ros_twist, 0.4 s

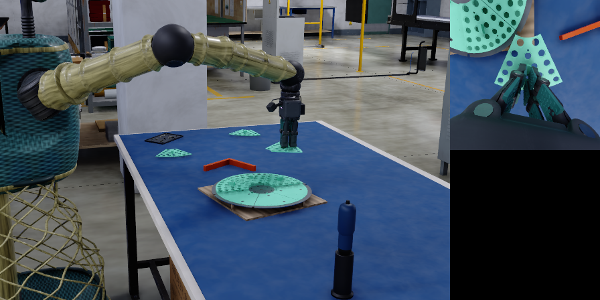R 840 -426 125, -1 1 -100, 19 98 1, 7. Base. Camera -30 -2163 646, 33 90 -27, 94 -35 0

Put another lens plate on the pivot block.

twist: {linear: {x: -0.069, y: -0.222, z: 0.014}, angular: {x: -0.01, y: 0.01, z: -0.68}}
gripper: {position: 0.000}
cmd_vel: {linear: {x: 0.000, y: 0.000}, angular: {z: 0.000}}
